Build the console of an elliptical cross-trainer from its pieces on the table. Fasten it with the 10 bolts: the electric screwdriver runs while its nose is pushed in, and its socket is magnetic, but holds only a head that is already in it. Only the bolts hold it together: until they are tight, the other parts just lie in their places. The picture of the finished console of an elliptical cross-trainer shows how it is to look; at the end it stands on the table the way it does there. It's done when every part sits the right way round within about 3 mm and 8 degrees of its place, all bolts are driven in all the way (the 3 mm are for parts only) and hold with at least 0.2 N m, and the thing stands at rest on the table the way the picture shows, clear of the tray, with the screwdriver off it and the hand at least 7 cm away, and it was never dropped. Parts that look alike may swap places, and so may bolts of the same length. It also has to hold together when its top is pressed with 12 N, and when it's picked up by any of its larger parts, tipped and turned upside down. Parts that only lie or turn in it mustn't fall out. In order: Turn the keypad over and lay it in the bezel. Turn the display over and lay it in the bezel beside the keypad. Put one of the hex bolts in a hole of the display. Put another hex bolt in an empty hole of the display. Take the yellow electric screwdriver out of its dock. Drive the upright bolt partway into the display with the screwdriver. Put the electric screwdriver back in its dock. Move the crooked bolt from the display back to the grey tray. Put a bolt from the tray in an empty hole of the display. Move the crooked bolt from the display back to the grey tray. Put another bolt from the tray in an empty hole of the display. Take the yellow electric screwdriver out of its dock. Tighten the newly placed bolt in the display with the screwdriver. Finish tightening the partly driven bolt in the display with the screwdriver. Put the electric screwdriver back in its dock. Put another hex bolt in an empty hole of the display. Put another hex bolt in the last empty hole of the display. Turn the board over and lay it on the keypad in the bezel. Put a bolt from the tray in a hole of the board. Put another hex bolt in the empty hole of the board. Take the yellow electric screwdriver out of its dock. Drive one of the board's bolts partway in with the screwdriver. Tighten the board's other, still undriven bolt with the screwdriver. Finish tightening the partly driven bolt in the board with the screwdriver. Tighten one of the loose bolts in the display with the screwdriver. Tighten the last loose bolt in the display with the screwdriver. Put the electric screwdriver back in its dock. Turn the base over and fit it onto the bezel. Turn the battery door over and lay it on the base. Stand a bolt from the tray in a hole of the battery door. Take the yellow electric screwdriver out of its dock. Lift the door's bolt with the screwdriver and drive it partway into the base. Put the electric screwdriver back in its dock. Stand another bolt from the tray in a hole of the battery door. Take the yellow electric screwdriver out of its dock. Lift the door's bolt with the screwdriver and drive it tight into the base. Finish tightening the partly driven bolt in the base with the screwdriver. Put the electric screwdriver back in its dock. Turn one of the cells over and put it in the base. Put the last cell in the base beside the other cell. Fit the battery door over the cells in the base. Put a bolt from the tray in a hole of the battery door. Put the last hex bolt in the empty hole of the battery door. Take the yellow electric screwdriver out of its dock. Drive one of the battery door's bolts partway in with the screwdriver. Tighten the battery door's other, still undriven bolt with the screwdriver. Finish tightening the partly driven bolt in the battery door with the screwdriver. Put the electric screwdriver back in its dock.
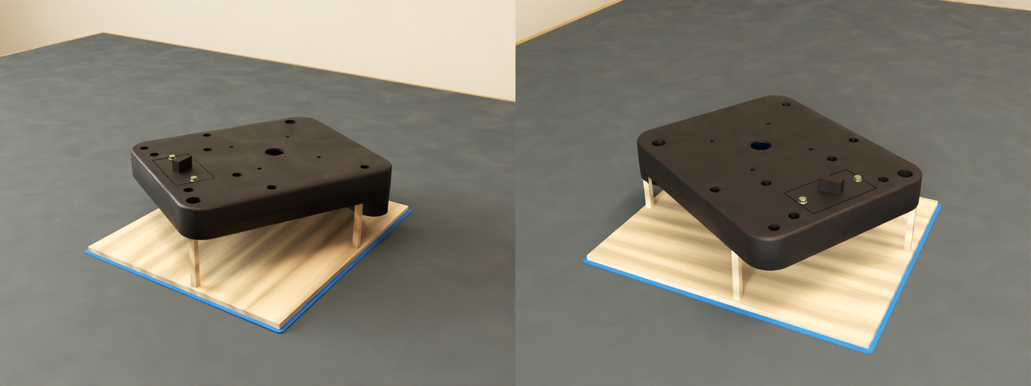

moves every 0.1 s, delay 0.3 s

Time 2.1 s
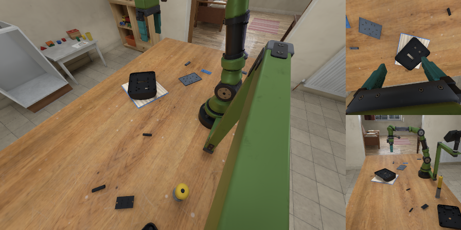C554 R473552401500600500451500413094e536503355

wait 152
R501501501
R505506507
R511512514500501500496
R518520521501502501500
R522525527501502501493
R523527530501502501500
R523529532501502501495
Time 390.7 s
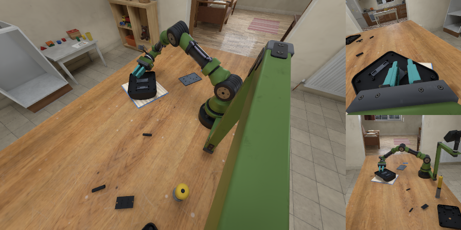C554 R438608405444535425420500560025e503546391

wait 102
R502497499501498500500
R505491497503495500500
R509486494505491500500
R514485491507487500500
R516485490508485499500
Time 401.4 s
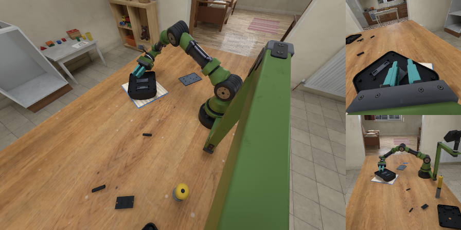C554 R439607404445536424419499558025e503546391

R516487490509484499500
R515489490509484500500
R514490490508484500500
R513491491508484499500
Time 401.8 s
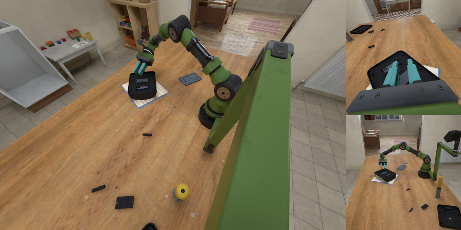C554 R445601401461545420409494541025e504541388

R511493492508484499500
R510495495509484500500
R509496496509484500500
R508497496508484500500
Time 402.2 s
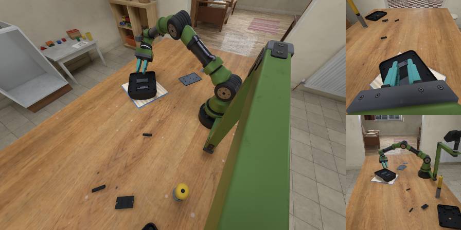C554 R451597396481556419402491517025e503537384

R507498496508484499500
R505498498509484499500
R504499498509484500500
R502501500508484500500
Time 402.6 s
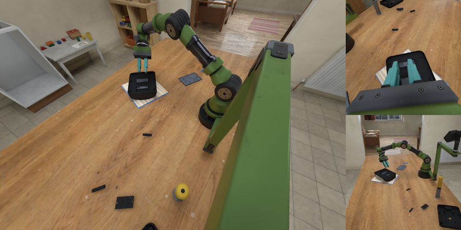C554 R455595395500566425401490491025e502535380

R500501502508484499500
R498502502509484499500
R497504503509485500500
R495505504508485500500
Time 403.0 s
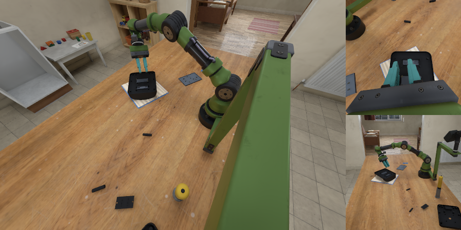C554 R456595394518575437406494466025e499536376

R493506505509484499500
R492507506509484499500
R491508507508484500500
R490509508509484500500
